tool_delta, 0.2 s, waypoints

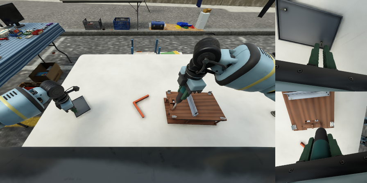R 210 371 280, 1 100 1, 11 1 -99, 33. L -403 566 297, 0 100 0, 65 0 -76, 11. Base. Camera 606, 0 78 62, 100 0 0

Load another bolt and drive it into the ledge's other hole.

R500500499499500501467 L500500500500500500501
